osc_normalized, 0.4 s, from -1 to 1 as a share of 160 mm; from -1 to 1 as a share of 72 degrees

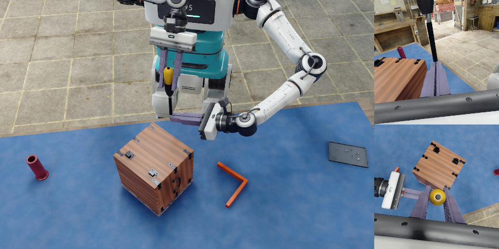R 450 -1 378, 45 -5 -89, -12 -99 0, 30. L 442 12 215, -17 -95 -27, -98 18 0, 1. Base. Camera 1166 181 1091, -62 -11 -78, -17 98 1

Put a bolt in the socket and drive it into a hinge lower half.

[-0.010, 0.014, 0.000, 0.004, -0.004, 0.220, 1.00, 0.000, 0.000, 0.000, 0.000, 0.000, 0.000, 1.00, 0.000, 0.000, 0.000]
